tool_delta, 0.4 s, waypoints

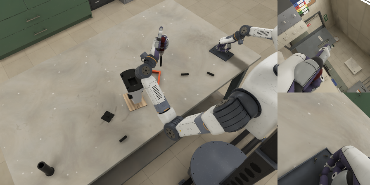R 530 1157 1157, -6 99 -9, -92 -2 40, 0, tips 18 41 106, 19 54 107, 7 45 63, -10 43 57, -22 42 51. L 125 741 844, 95 -18 27, 30 16 -94, 0, tips 68 -94 79, 22 -39 77, 5 -36 73, -11 -33 68, -29 -43 73. Base. Camera 1165, -5 81 58, 100 6 0

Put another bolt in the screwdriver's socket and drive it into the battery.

R501500487t500502499i500498499m500499504r500499503l500499502 L500500500500499500500t496498501i500500496m500498494r499499496l500500499
